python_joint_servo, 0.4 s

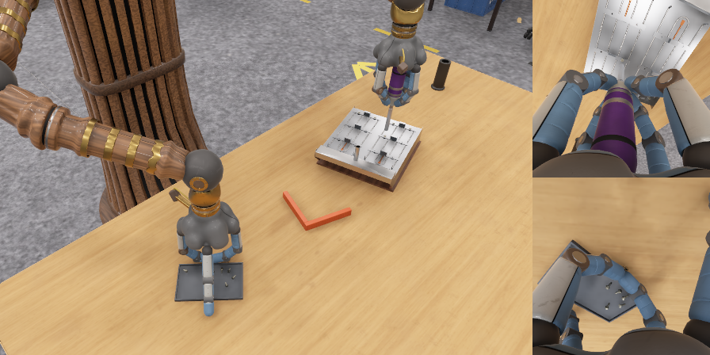R joints 49 73 -109 86 73 -71 -5, 700 -297 764, -1 0 -100, 66 75 -1, 0, tips 0 -7 163, 133 0 167, 0 8 163, -135 0 167. L joints 52 65 -78 95 63 -101 118, 727 324 949, 5 0 -100, -15 -99 -1, 19, tips 0 20 177, 21 0 177, 0 -19 177, -17 0 177. Torso joints 364. Base. Camera 1260 -659 1630, -53 51 -68, 69 72 0
right.servo_j([0.849, 1.272, -1.900, 1.503, 1.278, -1.235, -0.093])
right.gripper.move(0.000)
right.move_thumb(0.000, -0.007, 0.163)
right.move_index(0.133, 0.000, 0.167)
right.move_middle(0.000, 0.008, 0.163)
right.move_ring(-0.135, 0.000, 0.167)
left.servo_j([0.914, 1.127, -1.360, 1.663, 1.103, -1.757, 2.059])
left.gripper.move(0.019)
left.move_thumb(0.000, 0.020, 0.177)
left.move_index(0.021, 0.000, 0.177)
left.move_middle(0.000, -0.019, 0.177)
left.move_ring(-0.017, 0.000, 0.177)
torso.move(0.364)
base.move(0.000, 0.000, 0.000)

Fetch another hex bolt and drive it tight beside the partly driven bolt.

right.servo_j([0.849, 1.271, -1.901, 1.504, 1.276, -1.234, -0.091])
right.gripper.move(0.004)
right.move_thumb(0.000, -0.013, 0.163)
right.move_index(0.134, 0.000, 0.167)
right.move_middle(0.000, 0.013, 0.163)
left.servo_j([0.915, 1.128, -1.359, 1.665, 1.104, -1.758, 2.060])
left.gripper.move(0.005)
left.move_thumb(0.003, 0.003, 0.167)
left.move_index(-0.011, 0.002, 0.155)
left.move_middle(0.002, 0.006, 0.160)
left.move_ring(0.002, -0.002, 0.166)
